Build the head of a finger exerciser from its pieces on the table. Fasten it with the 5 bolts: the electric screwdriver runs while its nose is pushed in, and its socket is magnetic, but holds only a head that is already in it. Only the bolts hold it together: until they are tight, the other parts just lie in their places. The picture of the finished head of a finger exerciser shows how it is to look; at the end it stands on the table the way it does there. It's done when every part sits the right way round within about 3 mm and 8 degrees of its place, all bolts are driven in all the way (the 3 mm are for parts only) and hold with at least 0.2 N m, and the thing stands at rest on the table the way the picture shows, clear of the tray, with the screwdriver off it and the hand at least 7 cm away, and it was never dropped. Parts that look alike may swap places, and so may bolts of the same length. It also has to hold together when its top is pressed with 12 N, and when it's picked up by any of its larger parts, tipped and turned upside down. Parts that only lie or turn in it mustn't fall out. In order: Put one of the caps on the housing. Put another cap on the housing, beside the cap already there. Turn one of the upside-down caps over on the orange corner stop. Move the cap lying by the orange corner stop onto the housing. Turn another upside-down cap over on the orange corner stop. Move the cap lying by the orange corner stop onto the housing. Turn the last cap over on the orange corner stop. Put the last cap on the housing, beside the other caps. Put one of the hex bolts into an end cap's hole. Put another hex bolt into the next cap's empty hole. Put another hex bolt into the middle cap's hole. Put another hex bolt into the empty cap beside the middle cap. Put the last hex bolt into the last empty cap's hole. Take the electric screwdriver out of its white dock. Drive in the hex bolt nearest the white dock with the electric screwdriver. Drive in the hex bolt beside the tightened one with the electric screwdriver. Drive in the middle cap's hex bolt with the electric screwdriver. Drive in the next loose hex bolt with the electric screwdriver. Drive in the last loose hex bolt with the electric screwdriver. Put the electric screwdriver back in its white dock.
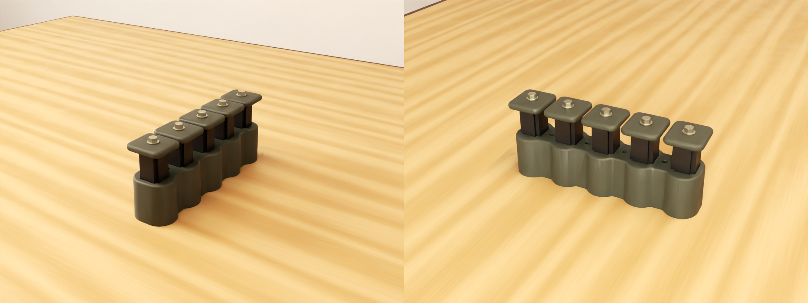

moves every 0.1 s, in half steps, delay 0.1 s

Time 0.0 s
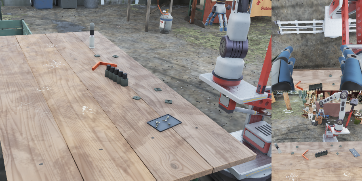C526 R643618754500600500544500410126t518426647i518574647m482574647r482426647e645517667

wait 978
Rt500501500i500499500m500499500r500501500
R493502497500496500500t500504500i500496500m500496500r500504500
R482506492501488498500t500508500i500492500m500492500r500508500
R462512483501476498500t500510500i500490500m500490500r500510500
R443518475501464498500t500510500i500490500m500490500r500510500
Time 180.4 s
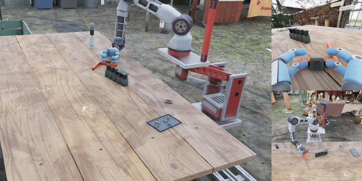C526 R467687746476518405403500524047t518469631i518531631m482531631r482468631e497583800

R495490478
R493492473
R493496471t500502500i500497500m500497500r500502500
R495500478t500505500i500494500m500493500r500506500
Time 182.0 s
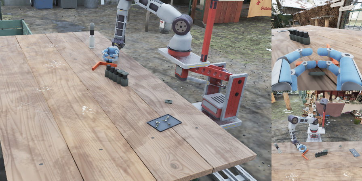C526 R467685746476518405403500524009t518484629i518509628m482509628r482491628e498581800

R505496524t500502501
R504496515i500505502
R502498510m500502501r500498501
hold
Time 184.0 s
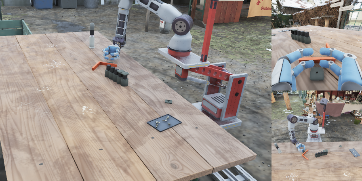C526 R468684751476519405403500525016t518484630i518516630m482515630r482485630e500579804

R500502500535500490500t500489501i500512500m500511500r500489500
R501504503547500488500t500491500i500510500m500510500r500490500
R500506504552500486500
R500508504557500486500t500497500
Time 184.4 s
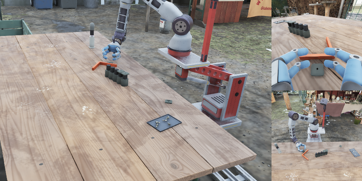C526 R469685752477541412403500525041t518471631i518528630m482528630r482472630e505567799

R500508504558500484500
R500508504552500486500
R500508504543500487500
R501506503533500491500
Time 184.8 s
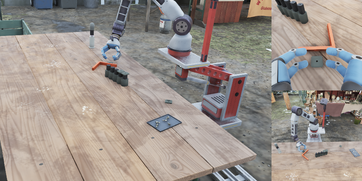C526 R469687753483573434403500525047t518468631i518531630m482531630r482469630e512553787

R499504502522500495500
hold
hold
hold
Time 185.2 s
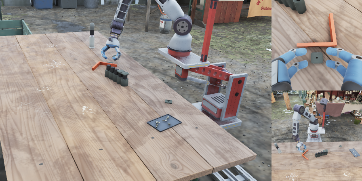C526 R469689754487584447403500525047t518468631i518531630m482532630r482468630e514550781

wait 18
R499504497
R499510493
R497514488
R498518486
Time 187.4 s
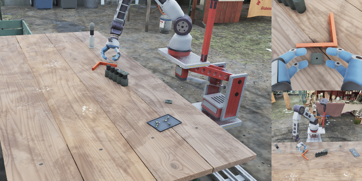C526 R469690753487584447403500525047t518468631i518531630m482532630r482468630e513550781

R498520486
R498520490
R498516495
R499512497
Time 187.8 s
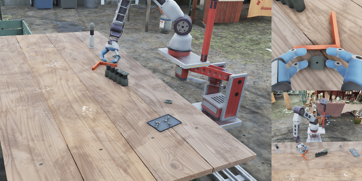C526 R468694751487584447403500525047t518468631i518531630m482532630r482468630e511553779

Rm500499500
R500504500t500503499i500496500m500496500r500504500
Rt500504499i500495500r500505500
Rt500504500m500495501
Rt500505500i500495500r500505500
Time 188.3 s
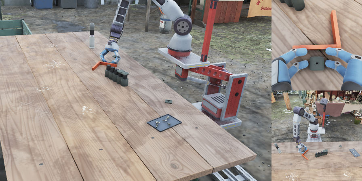C526 R468695751487584447403500525042t518470630i518528630m482530630r482470630e510554779

Rt500504500m500496500r500504500
Rt500503500m500496500r500504500
Rt500500499i500498499
Rt500501499i500496498m500495499r500504499
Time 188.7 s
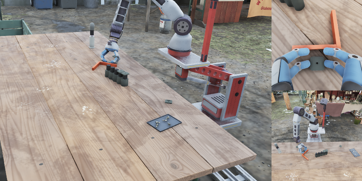C526 R468695751486584447403500525032t518476630i518524630m482526630r482475630e510554779

Rr500504499
Rt500502500i500496499m500494499r500505499
R501502498t500502500i500497500m500494499
Rt500501500i500498500m500495499r500504499
R501502498503500499500
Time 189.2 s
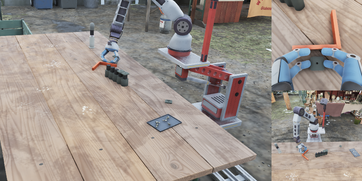C526 R468695751486584447403500525025t518477630i518519629m482525630r482476630e510554779

R502502501505500498500m500494499r500505499
R502504501512500497500
R502504505518500495500
R504504506523502493500
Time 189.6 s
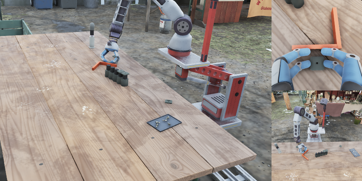C526 R468695751488588454403500525025t518477630i518518628m482525630r482476630e511552776

R503502508527502493500
R501496507525500494500
R501490507520500496500
R500482504512500497500r500505498
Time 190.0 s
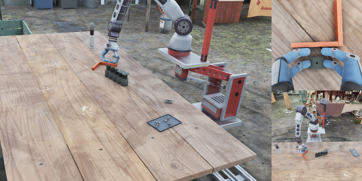C526 R469695753492594468403500525025t518477630i518518628m482525631r482475631e512550772

R500474500
R500476500
R500482500
R500490500
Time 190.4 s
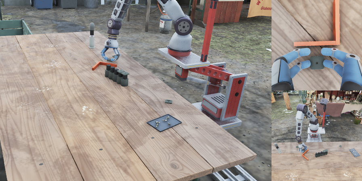C526 R469691753492596471403500525025t518477630i518518628m482525631r482475630e516547770

R500494500
hold
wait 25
R501500498500498500500
R501498494502492501500
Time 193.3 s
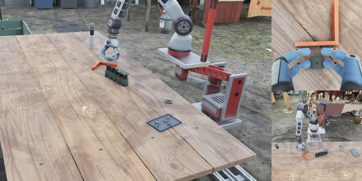C526 R469690753493596471403500525025t518477630i518518628m482525631r482475630e517546770

R501492487504484502500
R502482477503472503500
R503474469504460506500
R504468462503450508500
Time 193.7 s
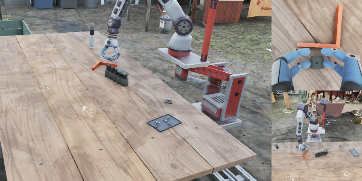C526 R469688751494596472401499515025t518477630i518518628m482525631r482475630e518545768

R505470460503444508500
R505474459503442508500
R508478458506442507500
R512480459506442507500
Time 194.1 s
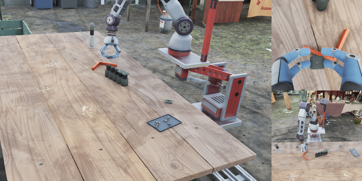C526 R470682743499596473403493477025t518477630i518518628m482525631r482475630e521542763

R513482462504442506500
R513482462502444505500
R508484462503444508500
R510484463503444508500
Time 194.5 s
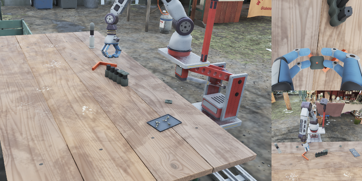C526 R473678735505597477421490440025t518477630i518518628m482525631r482475630e524540757

R511484466504442506500
R512484464505442504500
R513486462504442506500
R512486464502444505500
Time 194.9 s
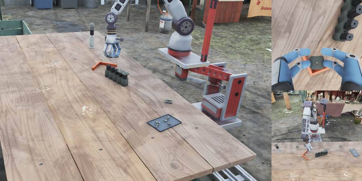C526 R476675728508598483452489413025t518477630i518518628m482525631r482475630e527539752

R511488466503444503500
R508488467503444503500
R510490467505442504500
R510492467505442504500
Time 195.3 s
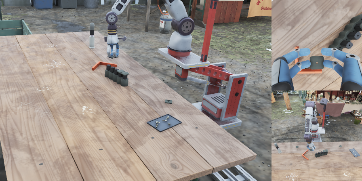C526 R478673721511599488490489401025t518477630i518518628m482525631r482475630e529538747

R510492467505442504500
R510492469503442503500
R509490471505442504500
R508494473505442502500
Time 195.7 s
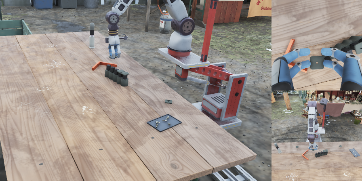C526 R480671714511599496531493405025t518477630i518518628m482525631r482475630e531538742

R508494473505442502500
R509496471506444501500
R510494469506442501500
R507494470506442501500
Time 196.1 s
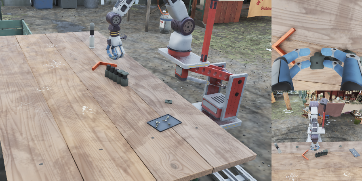C526 R482669708509599505570497429025t518477630i518518628m482525631r482475630e534538735

R507492470505442502500
R505492469508442501500
R504494471508442501500
R504498471508444501500
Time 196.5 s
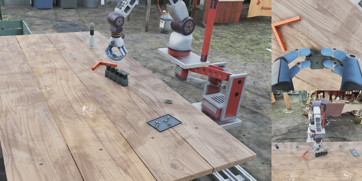C526 R483668703505599512591500459025t518477630i518518628m482525631r482475630e536538732

R507500470508444501500
R506500468511444500500
R506500468511442500500
R505500465511442500500
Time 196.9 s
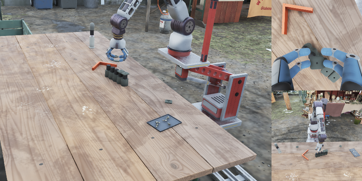C526 R484668697498598519600502498025t518477630i518518628m482525631r482475630e538539726

R503502464511444500500
R503504464513444499500
R504506467513446499500
R506508468513450501500
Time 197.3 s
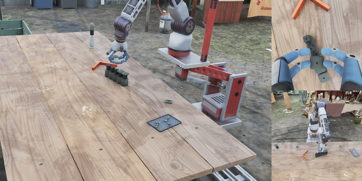C526 R485668690489596524592501538025t518477630i518518628m482525631r482475630e540541721

R503508473510460502500
R502506481508472501500
R500504489504484502500
hold
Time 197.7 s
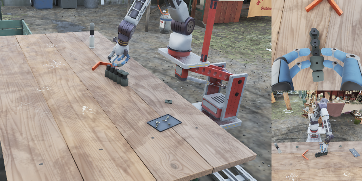C526 R485669685481594527577497563025t518477630i518518628m482525631r482475630e542543716

R501500498500498500500
R500500500
hold
hold
hold
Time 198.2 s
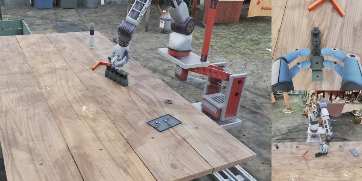C526 R485670684480594527575497566025t518477630i518518628m482525631r482475630e543543715

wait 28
R497502501503500499500
R494504504507500499500
R489510506516500498500
R485514509522500499500
R485518509522500499500
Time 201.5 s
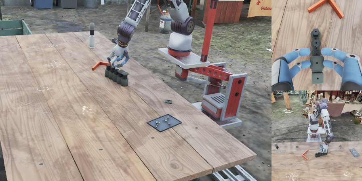C526 R484670685480593532575493565025t518477630i518518628m482525631r482475630e541545714

R487518509521500498500
R490518507514500498500
R495516502509498500500
R497512501
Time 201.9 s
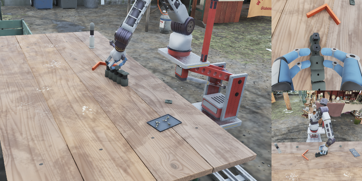C526 R481674687482588545575483564025t518477630i518518628m482525631r482475630e537552708

R500508500
Ri500501500m500496498r500504498
R501502503i500503501m500498499r500502499
R501502503t500499501i500505502m500499500r500501500
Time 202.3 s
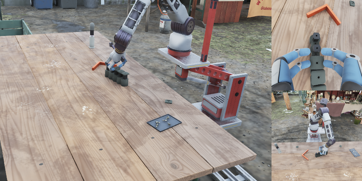C526 R481676687481587546575482564025t518477630i518519629m482525631r482475630e537553707

R500502504i500505502
R500500504
R500500504
R501500503495500502500
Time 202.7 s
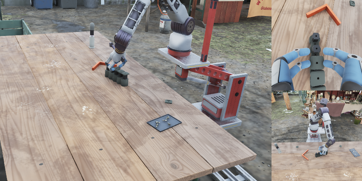C526 R481676688481587546575482564031t518477630i518523630m482525631r482475631e537553707

R501502503490500502500
R500502504486500502500
R500504504486500502500m500498500
R501502503488500501500
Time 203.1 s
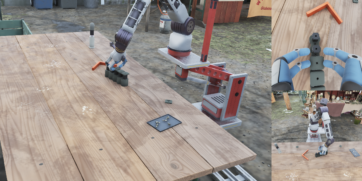C526 R481676688480589541575487565031t518477630i518524631m482525631r482475631e537551710

R500502500490500498500r500502500
Rm500498499
hold
hold
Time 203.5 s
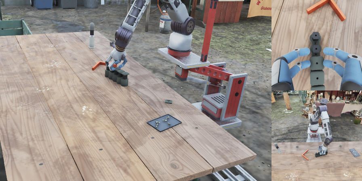C526 R481677689480592534575491566032t518476631i518524631m482525631r482475631e537549712

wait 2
Rt500498500i500502500m500500499r500500499
Rt500494500i500506500m500504499r500496499
Rt500492500i500507500m500507499r500493499
Rt500494500m500507500
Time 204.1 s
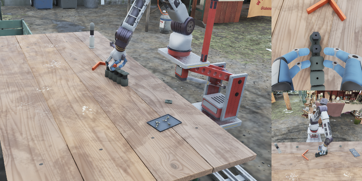C526 R481677689480592534575491566036t518474631i518526631m482525630r482475630e537549712

Rr500496500
hold
hold
R500498500
R500494500499500502500
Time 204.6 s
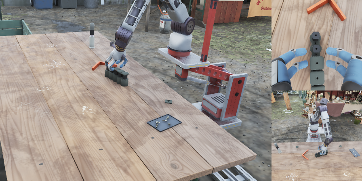C526 R481677689480592534575491566047t518468631i518531631m482532630r482469630e537549712

R501488498497500503500
R503480497495500502500
R507476494493500501500
R508476493492500503500
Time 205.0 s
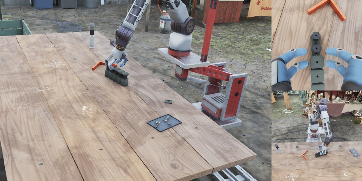C526 R482674688479592532575494566047t518468631i518531631m482532630r482469630e539546714

R509484491
R508488493495500502500
hold
hold
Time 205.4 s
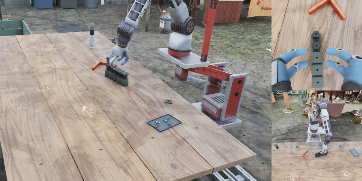C526 R483671686478593529575498566047t518468631i518531631m482532630r482469630e542543715

hold
hold
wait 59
R505498494500502500500
R515498487500506500500
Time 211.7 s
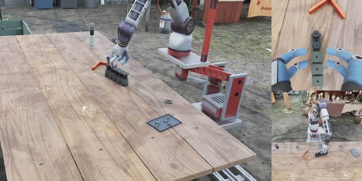C526 R483671686478593528575498566047t518468631i518531631m482532630r482469630e542543716

R532496473502512501500
R550494461502516501500
R568492447500522500500
R578492439500526500500
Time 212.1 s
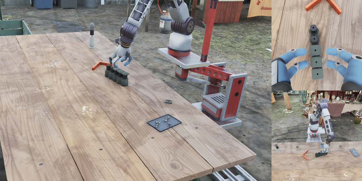C526 R489670682479593530580498561047t518468631i518531631m482532630r482469630e545543713

R583500432502528501500
R585506429502528501500
R585514429502528501500
R585518429500528500500
